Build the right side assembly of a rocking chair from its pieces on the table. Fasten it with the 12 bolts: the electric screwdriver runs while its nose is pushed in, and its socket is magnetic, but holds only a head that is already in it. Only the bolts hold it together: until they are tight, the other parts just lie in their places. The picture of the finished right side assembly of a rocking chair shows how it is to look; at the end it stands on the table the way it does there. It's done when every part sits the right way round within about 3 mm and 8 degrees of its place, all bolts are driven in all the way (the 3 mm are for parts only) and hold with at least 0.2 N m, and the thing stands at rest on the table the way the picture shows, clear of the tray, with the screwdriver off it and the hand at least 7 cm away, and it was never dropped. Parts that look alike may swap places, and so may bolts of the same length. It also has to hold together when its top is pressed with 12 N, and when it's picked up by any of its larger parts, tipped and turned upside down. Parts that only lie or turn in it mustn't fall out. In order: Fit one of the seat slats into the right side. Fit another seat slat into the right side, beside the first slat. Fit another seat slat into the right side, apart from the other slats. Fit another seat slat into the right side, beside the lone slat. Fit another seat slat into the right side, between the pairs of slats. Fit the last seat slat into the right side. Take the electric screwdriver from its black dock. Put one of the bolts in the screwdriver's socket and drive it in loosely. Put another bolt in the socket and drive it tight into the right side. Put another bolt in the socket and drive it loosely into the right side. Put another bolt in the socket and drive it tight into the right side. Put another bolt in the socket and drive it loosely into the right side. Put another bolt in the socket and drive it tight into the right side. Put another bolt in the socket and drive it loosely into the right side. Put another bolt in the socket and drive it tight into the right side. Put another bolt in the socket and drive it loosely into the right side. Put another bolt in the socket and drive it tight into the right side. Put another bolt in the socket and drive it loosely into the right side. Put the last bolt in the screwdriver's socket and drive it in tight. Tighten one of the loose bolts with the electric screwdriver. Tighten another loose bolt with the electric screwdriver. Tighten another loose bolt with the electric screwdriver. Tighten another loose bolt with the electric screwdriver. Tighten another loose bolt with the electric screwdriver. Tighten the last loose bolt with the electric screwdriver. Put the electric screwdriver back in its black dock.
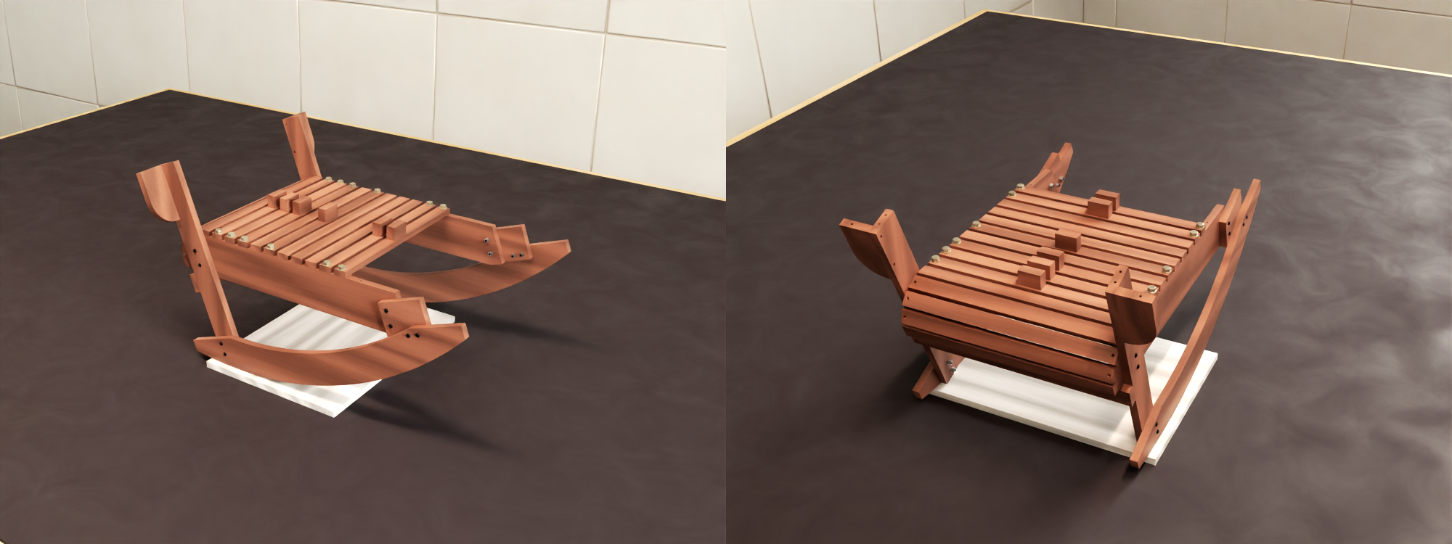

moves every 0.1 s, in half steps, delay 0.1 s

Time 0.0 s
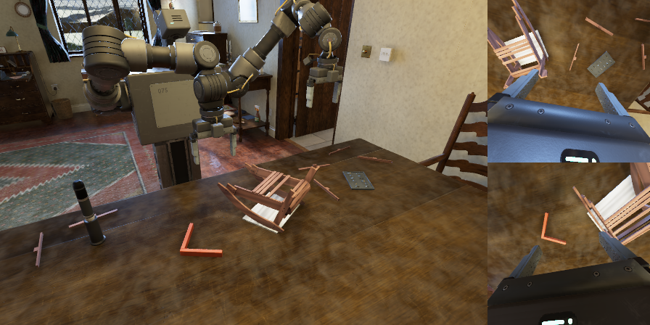C527 R478595439500600500589500545110e419515425 L573570496500600500590500544110e555490557

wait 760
R500498500 L500498500
R500490500 L500490500
R500476500e500476500 L500476500e500476500
R498462499e501462498 L498462499e502460501
R498452499e501450496 L498452501e504448501
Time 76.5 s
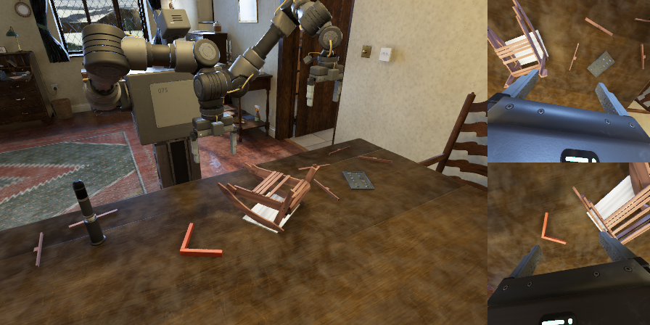C527 R478592439500600500589500545110e419513425 L573567496500600500590500544110e554488557

R498446501e501444498 L498446501e504442501
R499438502e501436498 L500438500e504436501
R500430500e503428497 L500430500e504426499
R500428500e504424495 L500426500e508418500
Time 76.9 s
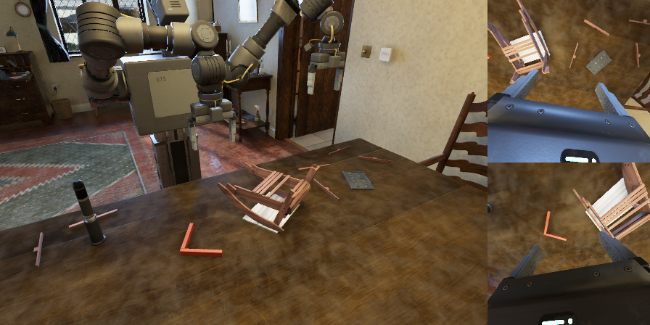C527 R478581439500600500589500545110e419502425 L573556496500600500590500544110e554478557

R500426500e505420491 L500426500e512412501
R500428500e508418488 L498428499e516408500
R500434500e509420482 L500434500e522406502
R500440500e510424478 L500440500e527406501
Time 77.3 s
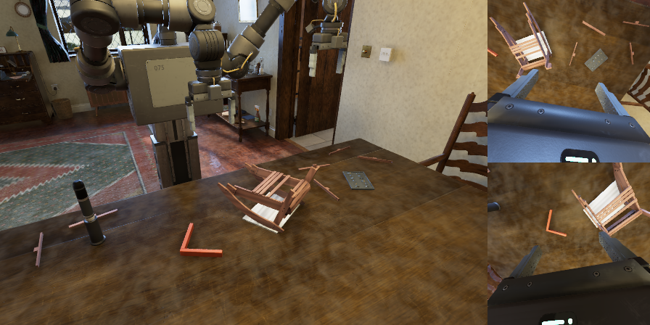C527 R478568439500600500589500545110e418488428 L573543496500600500590500544110e551466557

R500448500e513432475 L500448500e531412502
R500458500e514442473 L500458500e532420503
R500472500e514454473 L500472500e532432503
R500486500e513468477 L500486500e531448502
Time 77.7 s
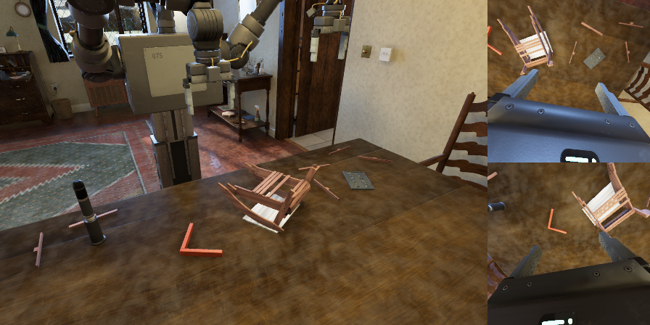C527 R478556439500600500590500544110e418478428 L573531496500600500590500544110e551455556

Re510480480 Le526464503
hold
hold
hold
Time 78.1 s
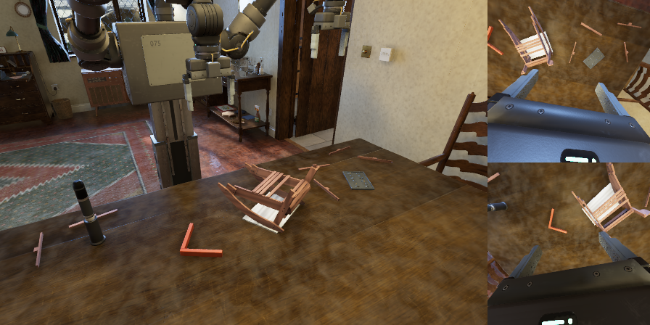C527 R478553439500600500589500545110e419474425 L573528496500600500590500544110e554449557

hold
hold
hold
hold
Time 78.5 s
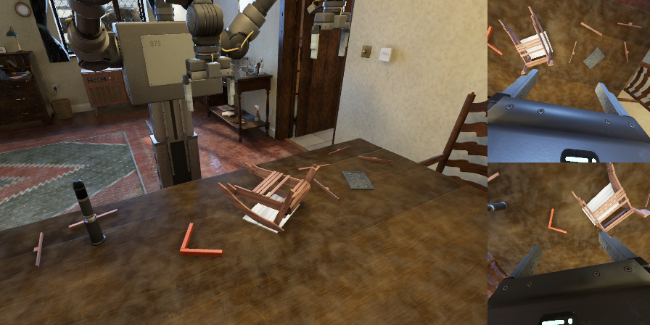C527 R478554439500600500589500545110e419474425 L573528496500600500590500544110e554450557

hold
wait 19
L503500503
L514498510496498499500
L528496518494494498500
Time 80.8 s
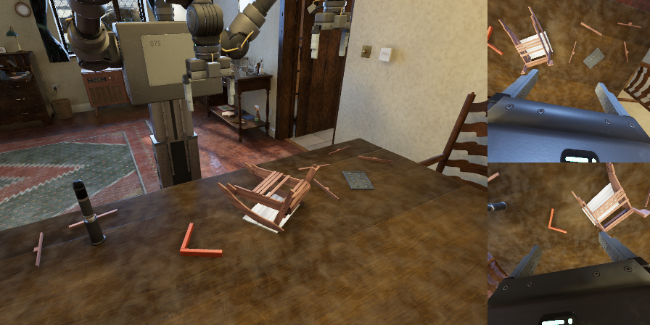C527 R478553439500600500589500545110e419474425 L574528496500600500590500544110e554450557

L542496528492492498500e504508537
L554498538490490497500
L565500549488488497500e507516558
L573504560487486496500
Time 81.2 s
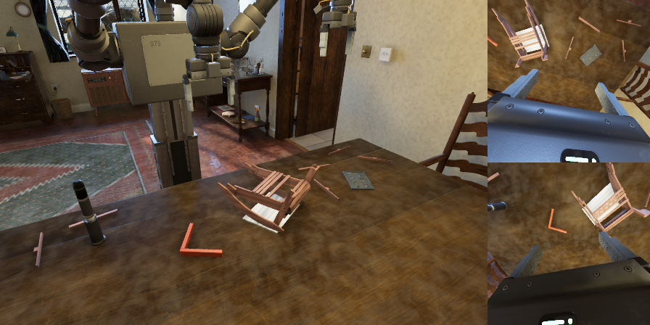C527 R478553439500600500589500545110e419474425 L583528502501600494587502550110e556452564

L579512572485486496500e511530574
L581524583487486496500
L581536589487484496500
L581550595486484498500e515558579
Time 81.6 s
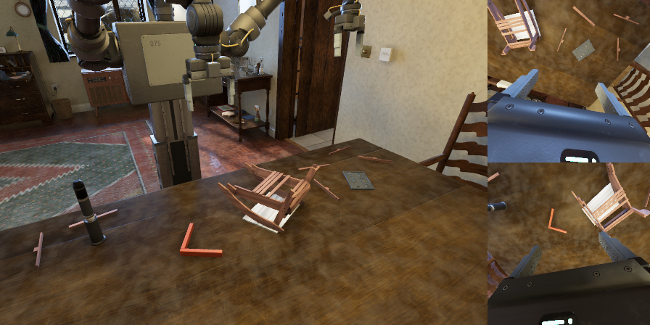C527 R478553439500600500589500545110e419474425 L597530515504599485582505557110e558458579

L574566598488486499500
L568584598492488500500
L557602593493490502500
L549616586495494503500e523592552
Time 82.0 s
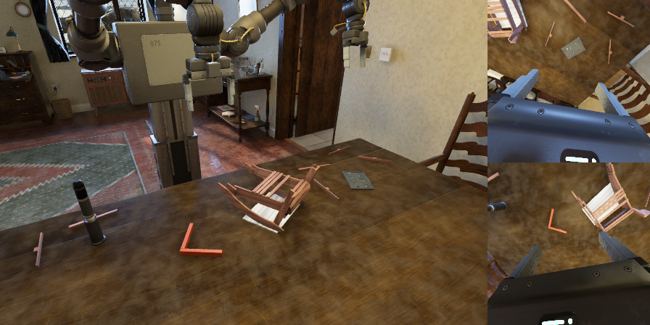C527 R478553439500600500589500545110e419474425 L613543535506597476576511564110e562472594

L537630575497496503500e525598542
L525638559501500504500e525600528
L514642546505506505500e527598514
L506640529507510504500e529594502
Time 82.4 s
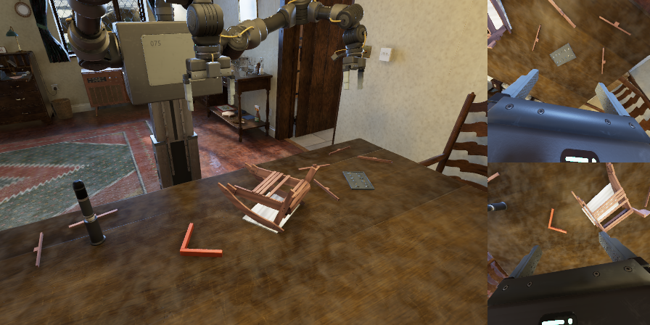C527 R478553439500600500589500545110e419474425 L621573551503596473574516565110e567491603

L500634515507514504500e528588489
L495628503510518503500e527582478
L493616496512520501500e527574472
L493602490513522499500
